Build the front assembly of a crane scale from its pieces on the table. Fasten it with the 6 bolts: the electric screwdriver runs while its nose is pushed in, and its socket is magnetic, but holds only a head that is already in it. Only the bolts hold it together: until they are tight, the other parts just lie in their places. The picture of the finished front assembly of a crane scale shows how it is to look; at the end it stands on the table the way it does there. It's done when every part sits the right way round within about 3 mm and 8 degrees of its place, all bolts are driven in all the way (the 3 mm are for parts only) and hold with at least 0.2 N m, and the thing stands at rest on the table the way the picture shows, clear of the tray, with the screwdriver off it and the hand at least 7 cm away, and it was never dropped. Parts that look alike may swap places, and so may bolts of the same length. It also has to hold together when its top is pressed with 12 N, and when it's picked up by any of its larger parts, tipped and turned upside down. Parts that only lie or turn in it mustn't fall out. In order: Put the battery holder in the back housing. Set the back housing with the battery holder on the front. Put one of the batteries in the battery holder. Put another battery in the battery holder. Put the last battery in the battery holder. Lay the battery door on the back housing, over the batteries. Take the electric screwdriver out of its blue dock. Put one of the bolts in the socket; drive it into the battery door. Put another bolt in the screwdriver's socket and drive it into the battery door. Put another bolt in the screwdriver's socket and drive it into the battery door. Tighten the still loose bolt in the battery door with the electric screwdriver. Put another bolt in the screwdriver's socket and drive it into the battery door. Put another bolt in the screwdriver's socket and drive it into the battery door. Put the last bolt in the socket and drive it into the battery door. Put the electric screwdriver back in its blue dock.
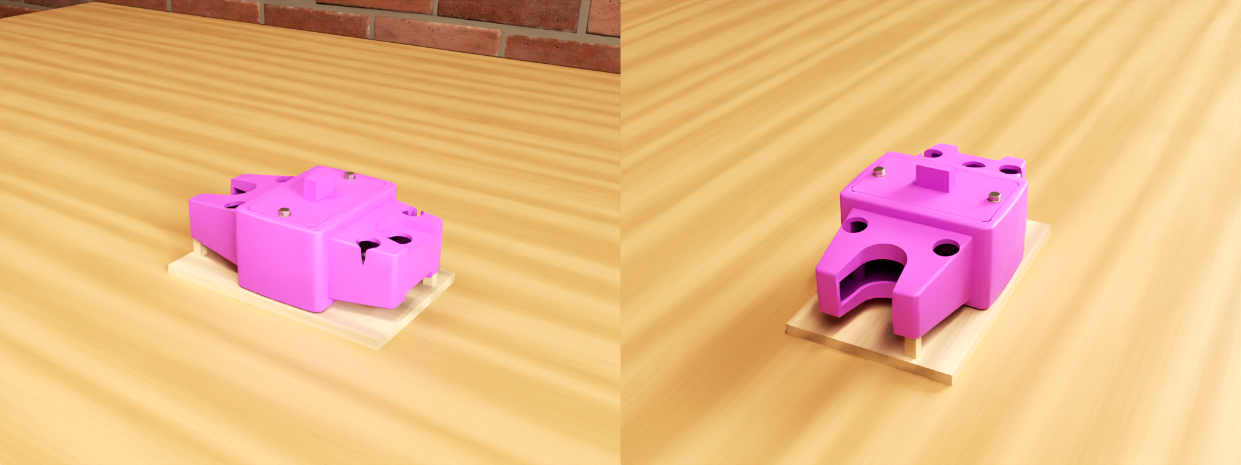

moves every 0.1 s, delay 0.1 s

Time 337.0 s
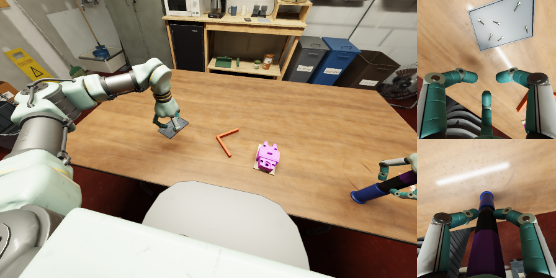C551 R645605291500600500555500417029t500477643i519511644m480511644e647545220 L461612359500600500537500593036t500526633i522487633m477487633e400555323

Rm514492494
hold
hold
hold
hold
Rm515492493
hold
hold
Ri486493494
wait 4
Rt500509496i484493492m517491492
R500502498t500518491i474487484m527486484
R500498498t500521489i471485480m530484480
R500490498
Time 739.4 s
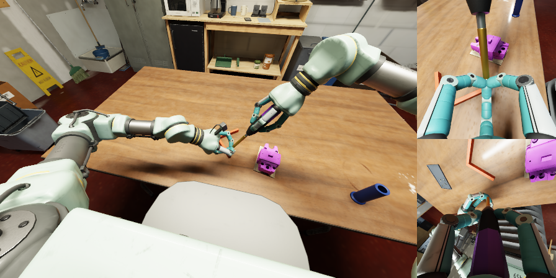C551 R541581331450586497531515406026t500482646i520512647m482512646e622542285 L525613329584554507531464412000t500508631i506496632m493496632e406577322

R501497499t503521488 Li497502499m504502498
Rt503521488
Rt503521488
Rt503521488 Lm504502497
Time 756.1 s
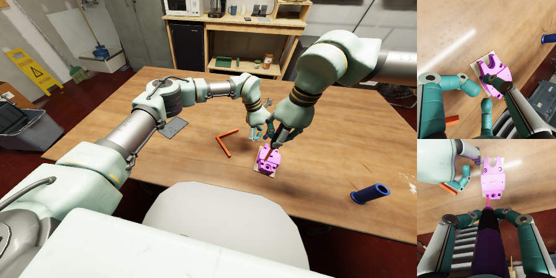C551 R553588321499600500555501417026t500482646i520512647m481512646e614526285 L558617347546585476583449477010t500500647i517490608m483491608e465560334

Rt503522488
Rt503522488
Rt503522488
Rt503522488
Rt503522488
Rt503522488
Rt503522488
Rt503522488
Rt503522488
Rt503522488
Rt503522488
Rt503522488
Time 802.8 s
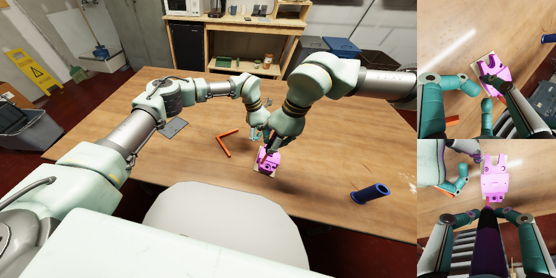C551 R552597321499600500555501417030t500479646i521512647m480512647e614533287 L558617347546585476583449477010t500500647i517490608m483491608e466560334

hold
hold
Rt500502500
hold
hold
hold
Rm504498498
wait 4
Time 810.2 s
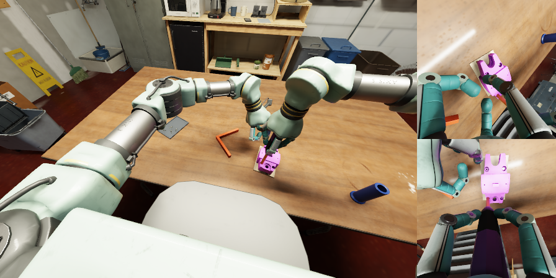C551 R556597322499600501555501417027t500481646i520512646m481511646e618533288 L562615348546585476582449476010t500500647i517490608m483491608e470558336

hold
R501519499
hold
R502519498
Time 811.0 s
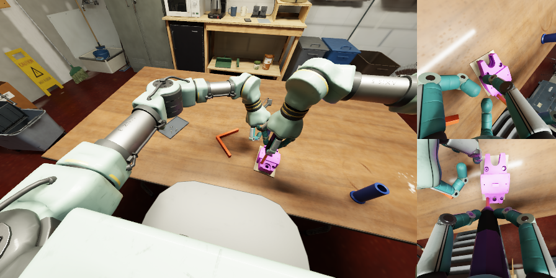C550 R553600323499600501555501416027t500480645i520512645m481511646e615536288 L559617348546585476582449476010t500500647i517490608m483491608e467561336

hold
Re502517502
hold
hold
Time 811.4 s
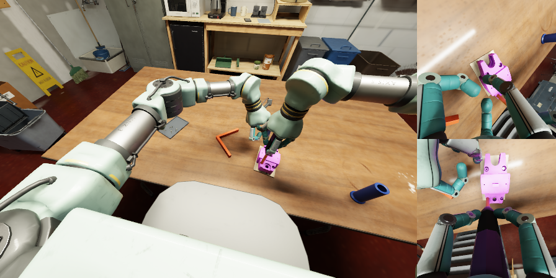C550 R553600323499600501555501416027t500480645i520512645m481511646e615536288 L559617348546585476582449476010t500500647i517490608m483491608e467561336

hold
Rt500511496i484491494m515491493
R501518498t500518492i476486488m524486487
Rt500520490i474485485m526485484
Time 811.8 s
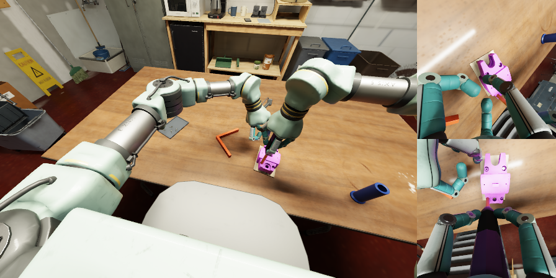C550 R553600323499600501555501416027t500480645i520511645m481511645e615537289 L559617348546585476582449476010t500500647i517490608m483491608e467560336

R501519498m526485485
hold
hold
hold
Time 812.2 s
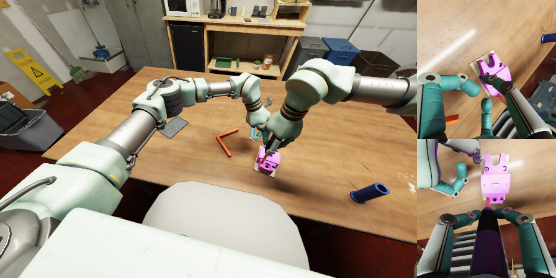C550 R553600323499600501555502416026t500481645i520511645m481510645e615537289 L559617348546585476582449476010t500500647i517490608m483491608e467560336

hold
R501519498
hold
hold
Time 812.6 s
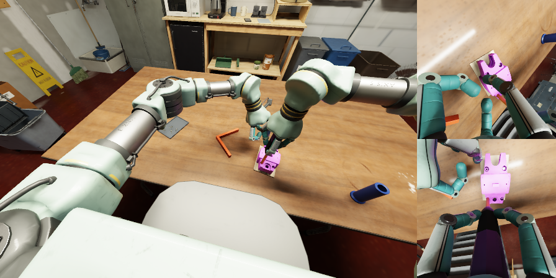C550 R553600323499600501555502416026t500481645i520511645m481510645e615537289 L559617348546585476582449476010t500500647i517490608m483491608e467560336

hold
R501519498
hold
hold
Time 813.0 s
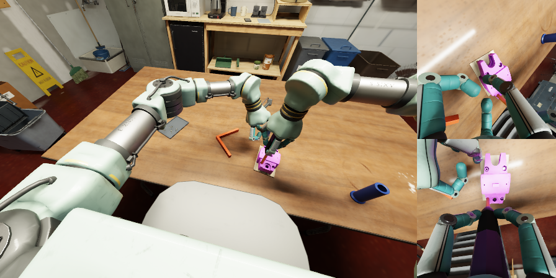C550 R553600323499600501555502416026t500481645i520511645m481510645e615537289 L559617348546585476582449476010t500500647i517490608m483491608e467560336

hold
R502519498
hold
hold
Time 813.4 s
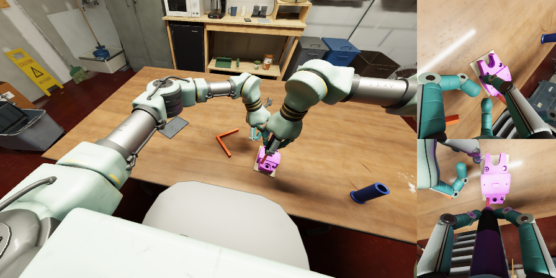C550 R553600323499600501555502416026t500481645i520511645m481510645e615537289 L559617348546585476582449476010t500500647i517490608m483491608e467560336

R501519498
hold
hold
hold
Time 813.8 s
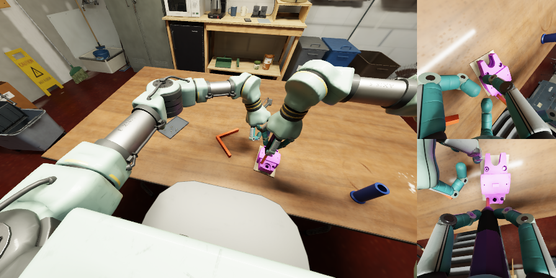C550 R553601323499600501555502416026t500481645i520511645m481510645e616537289 L559617348546585476582449476010t500500647i517490608m483491608e467560336

R501519498
hold
hold
hold
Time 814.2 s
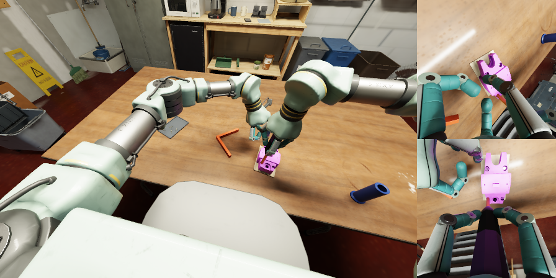C550 R553601323499600501555501417026t500481645i521511645m482511645e615537289 L559617348546585476582449476010t500500647i517490608m483491608e467560336

hold
hold
hold
hold
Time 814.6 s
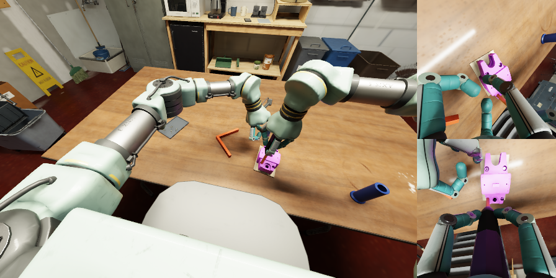C550 R553601323499600501555501416026t500481645i520511645m482510645e615537289 L559617348546585476582449476010t500500647i517490608m483491608e467560336

hold
hold
hold
hold
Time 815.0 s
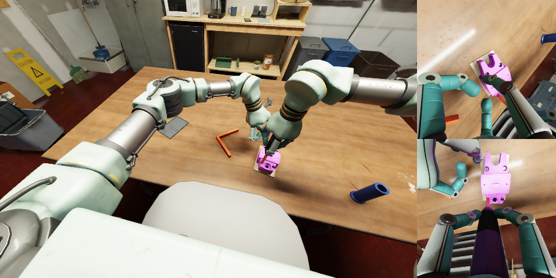C550 R553601323499600501555501416026t500481645i520511645m482510645e615537289 L559617348546585476582449476010t500500647i517490608m483491608e467560336

hold
hold
hold
hold
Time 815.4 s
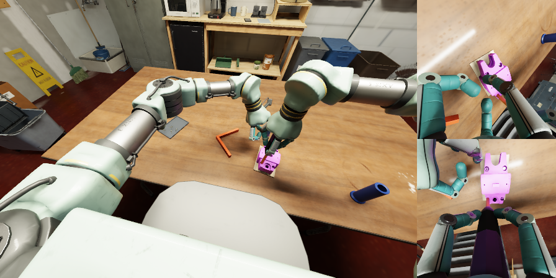C550 R553601323499600501555501416026t500481645i520511645m482510645e615537289 L559617348546585476582449476010t500500647i517490608m483491608e467560336

hold
hold
hold
hold
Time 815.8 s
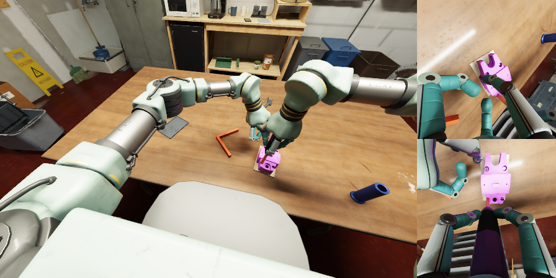C550 R553601323499600501555501416026t500481645i520511645m482510645e615537289 L559617348546585476582449476010t500500647i517490608m483491608e467560336

hold
hold
hold
hold
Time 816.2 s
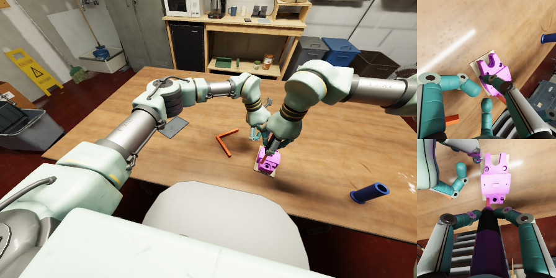C550 R553601323499600501555501416026t500481645i520511645m482510645e615537289 L559617348546585476582449476010t500500647i517490608m483491608e467560336

hold
hold
hold
hold
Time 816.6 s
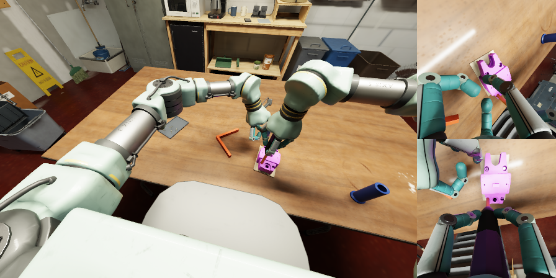C550 R553601323499600501555501416026t500481645i520511645m482510645e615537289 L559617348546585476582449476010t500500647i517490608m483491608e467560336

hold
hold
hold
hold
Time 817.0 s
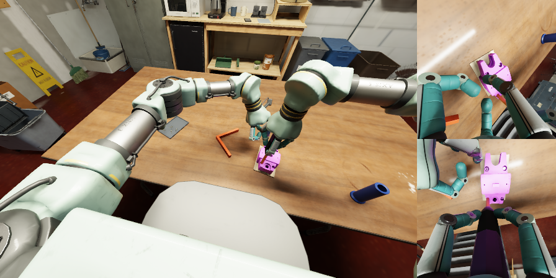C550 R553601323499600501555501416026t500481645i520511645m482510645e615537289 L559617348546585476582449476010t500500647i517490608m483491608e467560336

hold
hold
hold
hold
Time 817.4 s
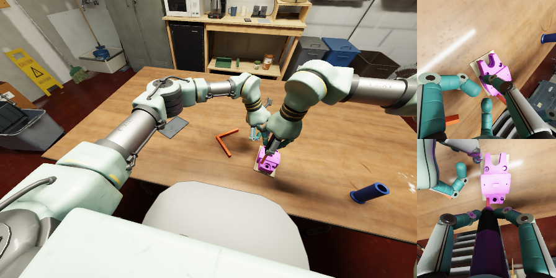C550 R553601323499600501555501416026t500481645i520511645m482510645e615537289 L559617348546585476582449476010t500500647i517490608m483491608e467560336

hold
hold
hold
hold
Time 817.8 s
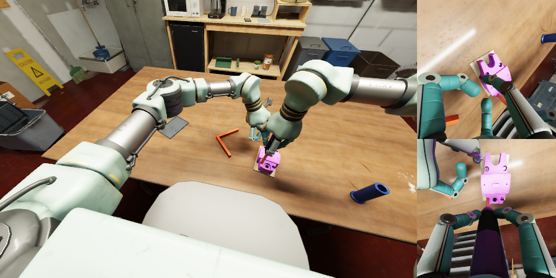C550 R553601323499600501555501416026t500481645i520511645m482510645e615537289 L559617348546585476582449476010t500500647i517490608m483491608e467560336

hold
hold
hold
hold
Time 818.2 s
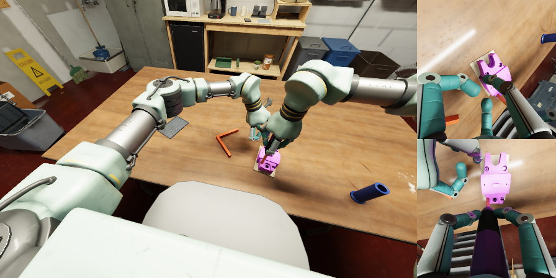C550 R553601323499600501555501416026t500481645i520511645m482510645e615537289 L559617348546585476582449476010t500500647i517490608m483491608e467560336

hold
hold
hold
hold
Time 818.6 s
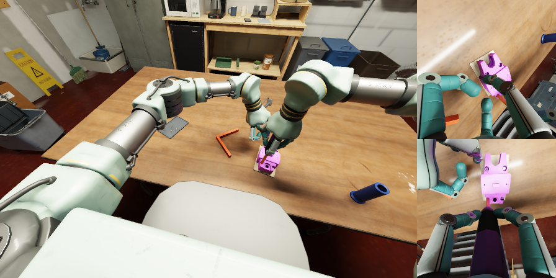C550 R553601323499600501555501416026t500481645i520511645m482510645e615537289 L559617348546585476582449476010t500500647i517490608m483491608e467560336

hold
hold
hold
hold
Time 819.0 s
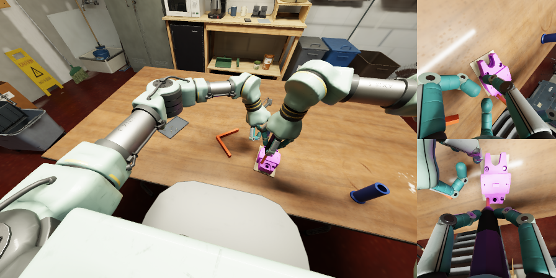C550 R553601323499600501555501416026t500481645i520511645m482510645e615537289 L559617348546585476582449476010t500500647i517490608m483491608e467560336

hold
hold
hold
hold
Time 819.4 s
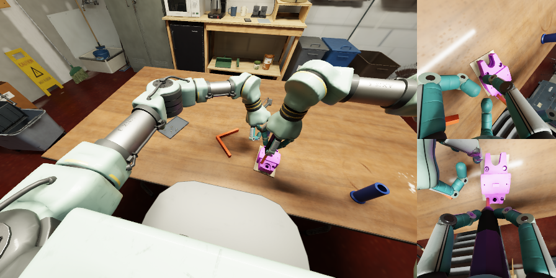C550 R553601323499600501555501416026t500481645i520511645m482510645e615537289 L559617348546585476582449476010t500500647i517490608m483491608e467560336

hold
hold
hold
hold
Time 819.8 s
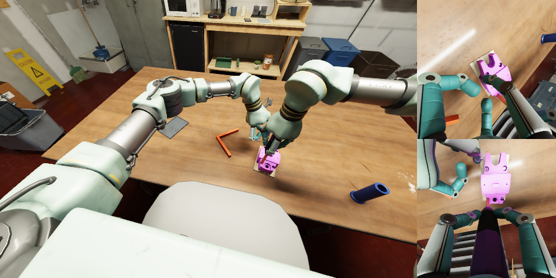C550 R553601323499600501555501416026t500481645i520511645m482510645e615537289 L559617348546585476582449476010t500500647i517490608m483491608e467560336

hold
hold
hold
hold
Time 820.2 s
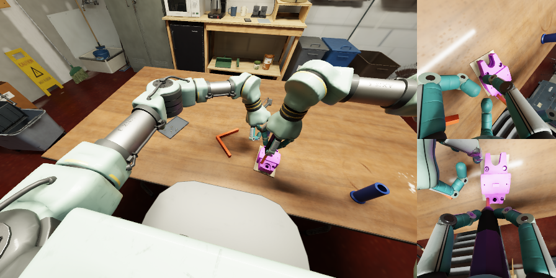C550 R553601323499600501555501416026t500481645i520511645m482510645e615537289 L559617348546585476582449476010t500500647i517490608m483491608e467560336

hold
hold
hold
hold
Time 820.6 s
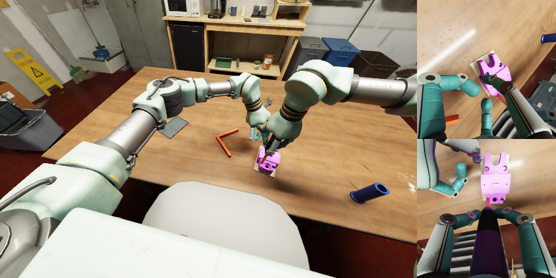C550 R553601323499600501555501416026t500481645i520511645m482510645e615537289 L559617348546585476582449476010t500500647i517490608m483491608e467560336

hold
hold
hold
hold
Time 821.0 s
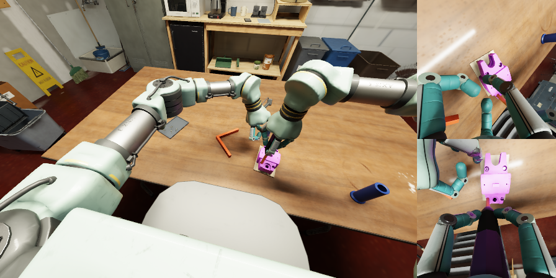C550 R553601323499600501555501416026t500481645i520511645m482510645e615537289 L559617348546585476582449476010t500500647i517490608m483491608e467560336

hold
hold
hold
hold
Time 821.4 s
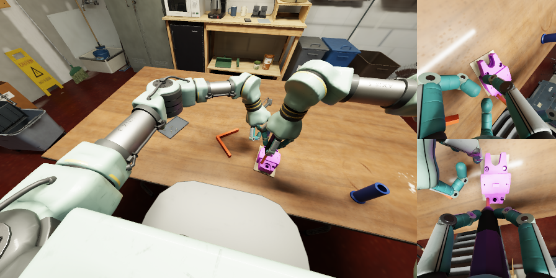C550 R553601323499600501555501416026t500481645i520511645m482510645e615537289 L559617348546585476582449476010t500500647i517490608m483491608e467560336

hold
hold
hold
hold
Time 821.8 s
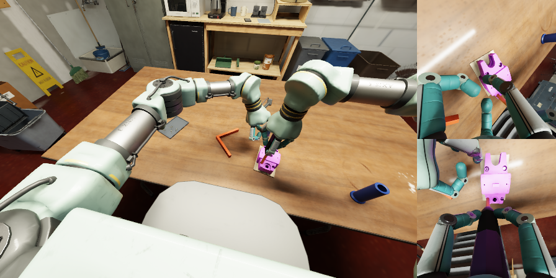C550 R553601323499600501555501416026t500481645i520511645m482510645e615537289 L559617348546585476582449476010t500500647i517490608m483491608e467560336

hold
hold
hold
R502517498t500515494i479488490m520489490 L501500499
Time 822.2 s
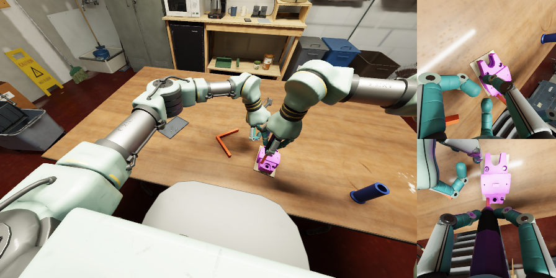C550 R553601323499600501555501416026t500481645i520511645m482510645e615537289 L559617348546585476582449476010t500500647i517490608m483491608e467560336

R502512498t500510496i485492494m514492494 L504502496
R502506498t500507498i489494496m511494496 L508503492
R501501498t500505498i491495497m508496497 L511505489
R501497498t500504499i493497498m506497498 L512505488
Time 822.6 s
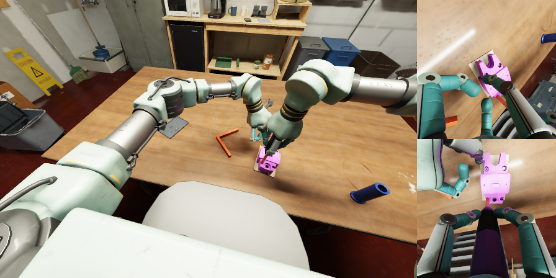C550 R554600323499600500555501416027t500480646i520511646m481510646e616537288 L561618347546585476582449476010t500500647i517490608m483491608e468561336

R501494498t500503499i495498499m505498499 L511505487
R500494498t500503499i496498499m504499499 L508505488
Rt500503499i496499499 L504506490
R499498499t500502499i496499499m503499499 L500507493
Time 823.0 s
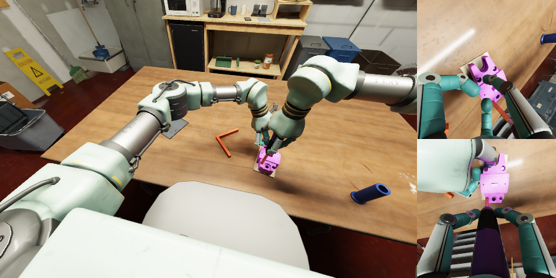C551 R553598321499600500556501417029t500479646i521511647m480510647e615535287 L564619342546585476583449477010t500500647i517490608m483491608e470561333

Ri497499499 L498507494
L497508496
Rm502499499 L497510497
Rt500501500 L497510498
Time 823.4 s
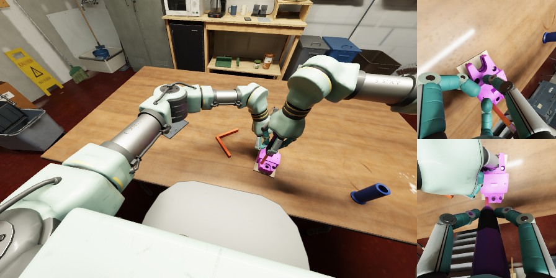C551 R553598321499600500556501417030t500479646i521512647m480511647e615535287 L564622340546585476583449477010t500500647i517490608m483491608e469563333

L498506499
hold
Ri497499499
hold
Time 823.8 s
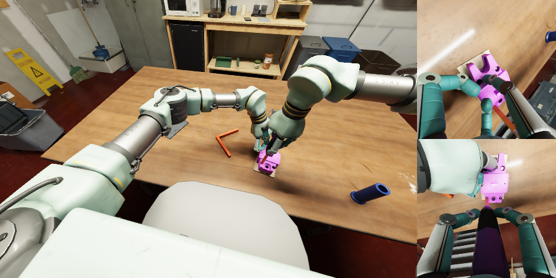C551 R553598321499600500556501417030t500478647i521512647m480511647e615535287 L564625340547585476582448477010t500500647i517490608m483491608e469565333

hold
hold
Lt500499499
hold
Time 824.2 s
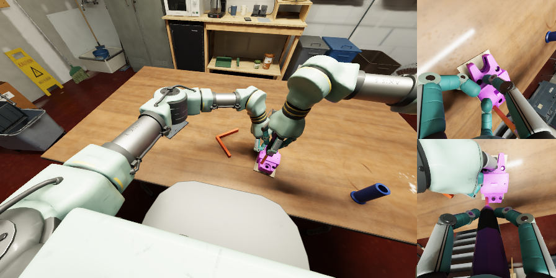C551 R553598321499600500556501417030t500478647i521512647m480511647e615535287 L564625340547585476582448477010t500500647i517490608m483491608e469565333

hold
hold
hold
hold
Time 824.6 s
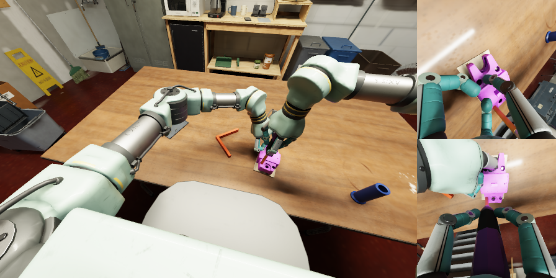C551 R553598321499600500556501417030t500478647i521512647m480511647e615535287 L564625340547585476582448477010t500500647i517490608m483491608e469565333

hold
hold
hold
hold
